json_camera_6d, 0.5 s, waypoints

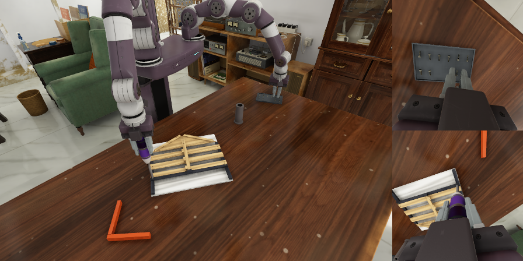R -177 65 708, 6 78 62, -100 9 -2, 35. L 466 -210 1210, 14 67 73, 90 22 -37, 14. Base. Camera 1423, -5 -78 -63
{"right": {"position": [-0.177, 0.065, 0.708], "rotation": [0.070, 0.617, -0.784, -0.996, 0.092, -0.016], "gripper": 0.035}, "left": {"position": [0.466, -0.210, 1.210], "rotation": [0.411, -0.707, 0.575, 0.901, 0.220, -0.374], "gripper": 0.014}, "base": [0.000, 0.000, 0.000]}

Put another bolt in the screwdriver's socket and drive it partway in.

{"right": {"position": [-0.177, 0.066, 0.709], "rotation": [0.071, 0.617, -0.784, -0.996, 0.092, -0.018], "gripper": 0.000}, "left": {"position": [0.467, -0.211, 1.211], "rotation": [0.413, -0.704, 0.578, 0.901, 0.225, -0.370], "gripper": 0.014}, "base": [0.000, 0.000, 0.001]}
